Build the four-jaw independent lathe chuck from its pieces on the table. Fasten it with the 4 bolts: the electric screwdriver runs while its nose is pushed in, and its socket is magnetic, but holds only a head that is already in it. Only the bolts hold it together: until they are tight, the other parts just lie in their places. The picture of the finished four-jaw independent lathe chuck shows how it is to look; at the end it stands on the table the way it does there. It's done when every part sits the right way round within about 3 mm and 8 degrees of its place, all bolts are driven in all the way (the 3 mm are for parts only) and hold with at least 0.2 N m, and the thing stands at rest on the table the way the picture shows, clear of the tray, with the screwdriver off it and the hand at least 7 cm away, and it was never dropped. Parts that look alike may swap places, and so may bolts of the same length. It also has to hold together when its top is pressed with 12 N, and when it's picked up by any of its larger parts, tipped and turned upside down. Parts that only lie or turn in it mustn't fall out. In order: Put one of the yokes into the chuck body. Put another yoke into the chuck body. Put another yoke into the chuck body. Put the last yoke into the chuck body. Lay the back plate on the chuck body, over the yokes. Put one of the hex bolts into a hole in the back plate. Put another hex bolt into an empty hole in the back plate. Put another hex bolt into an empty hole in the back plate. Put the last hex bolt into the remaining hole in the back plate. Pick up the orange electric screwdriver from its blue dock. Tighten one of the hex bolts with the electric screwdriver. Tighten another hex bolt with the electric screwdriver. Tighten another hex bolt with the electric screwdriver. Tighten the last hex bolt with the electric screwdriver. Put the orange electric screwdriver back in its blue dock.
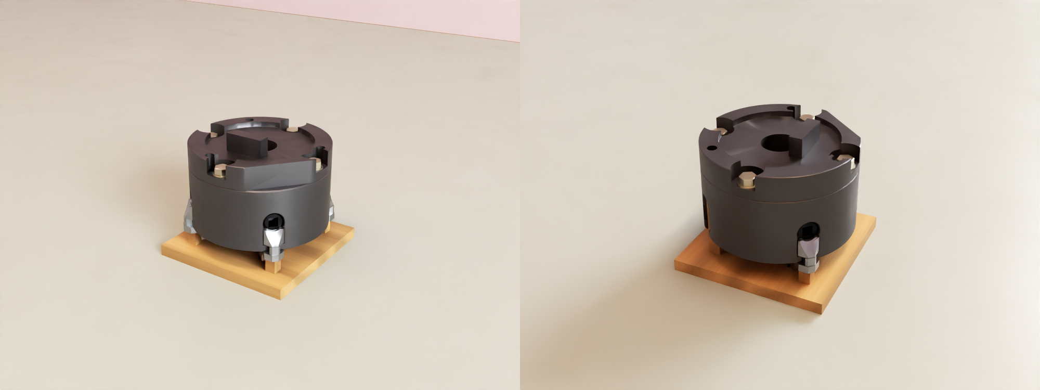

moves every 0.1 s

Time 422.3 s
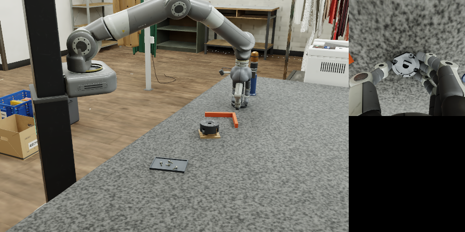C521 R577640663500600502529498596070t500450676i530531678m500543678r470533678e500525619

Rt500512498i500494498m500494499
Rt500513499i500493499m500494500r500492499
R500495500i500493499
R500489500t500512499
R500483500m500493499r500491498e497492495
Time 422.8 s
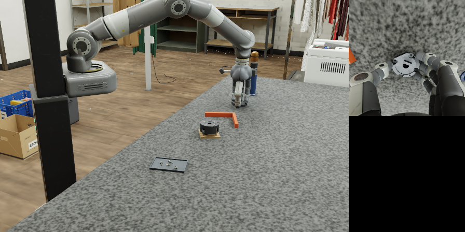C521 R577637663500600502529498596069t500451676i530530678m500543678r470532678e500524619

R500480500
R500482500
R500485500m500494499r500492498
R500491500
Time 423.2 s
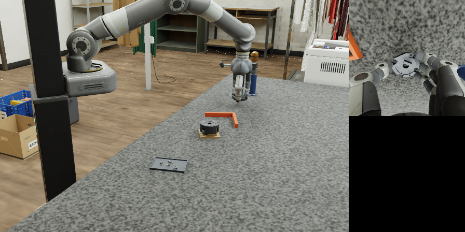C521 R577630663501600502529498596069t500450676i530530678m500543678r470532678e498520618

hold
R500499500
hold
hold
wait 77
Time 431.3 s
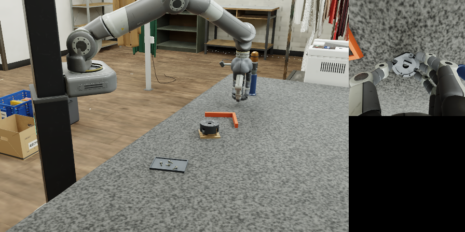C521 R577630663500600502529498596069t500450676i530530678m500543678r470532678e498520618

R497498493500502500500
R492496482500505500500
R487493469500508499500
R483490460500510499500
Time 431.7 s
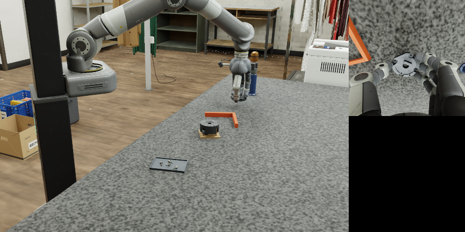C521 R574629655501600501536498593069t500450676i530530678m500543678r470532678e495514613

R481489455500512500500
R480490453500513501500
R480491453500512501500
R481492455500512501500
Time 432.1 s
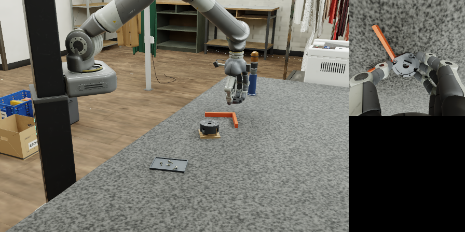C521 R565625634502600502552498585069t500450676i530530678m500543678r470532678e487502602

R481491454500512501500
R481491451500512500500
R480491450500513500500
R479491451500513501500
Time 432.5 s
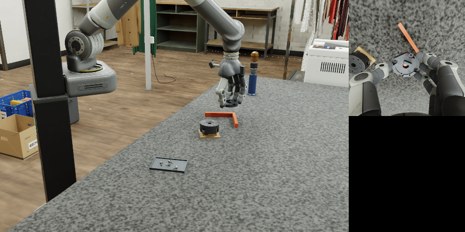C521 R558622616502600502566497575069t500450676i530530678m500543678r470532678e477494593

R479492453500512501500e479488482
R480492455499512501500
R480491456499512501500
R480490455500512500500
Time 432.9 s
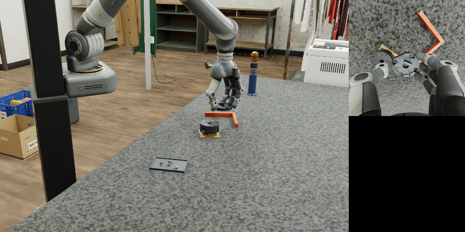C521 R547618592502600501581498559069t500450676i530530678m500543678r470532678e468488587

R480491454500513500500
R481492456500512501500
R485496466500509501500
R491501478499506500500
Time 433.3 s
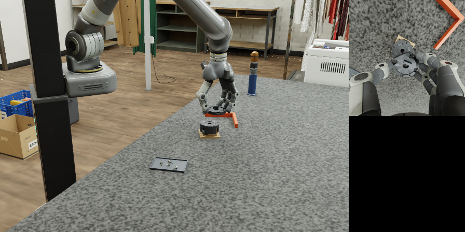C521 R539615574502600501590498544069t500450676i530530678m500543678r470532678e460485582

R496502489499503500500
R498501496
hold
hold
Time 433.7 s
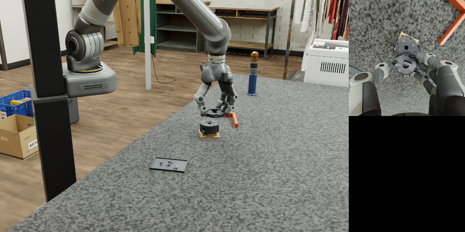C521 R538616571502600500591498542069t500450676i530530678m500543678r470532678e460485581

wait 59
Ri500493498
hold
R500499501
R498503505500500501500
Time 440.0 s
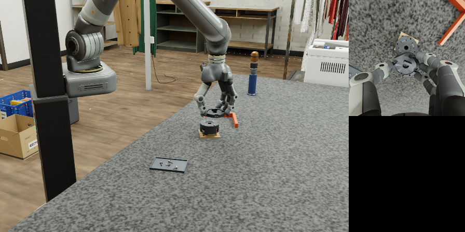C521 R538616571502600500591498542069t500450676i530530678m500543678r470532678e460485581

R495509510499500502500i500494498
R493514514499500503500
R492515516499500503500
R494514513
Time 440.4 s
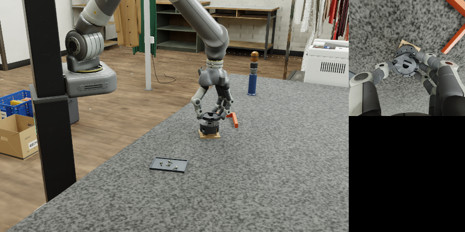C521 R535623577498600499591502542069t500450676i530530678m500543678r470532678e463486583

R496512509499500501500
R498508504
R500506501
R500504500
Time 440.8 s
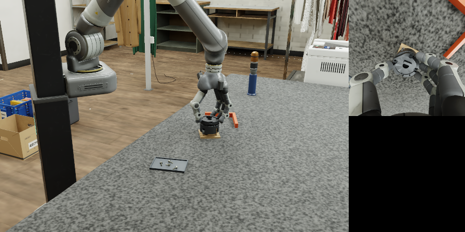C521 R534626579497600498591503542069t500450676i530530678m500543678r470532678e466488584

R500503500
R501502500e501502495
hold
R501500500
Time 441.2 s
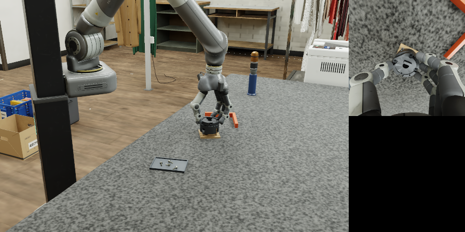C521 R534628579497600498591503541069t500450676i530530678m500543678r470532678e467488583

R502500501
R502500501500499499500
R501500500501499499500r500493499
R500500500501499498500
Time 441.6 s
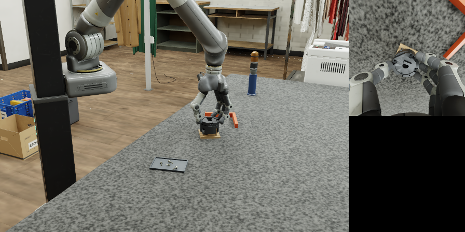C521 R535628579498600499591502542069t500450676i530530678m500542678r470532678e467488582

R499501500501499497500
R499501500501500497500
R500501500501501498500
Rt500513498i500494499m500494499r500493498
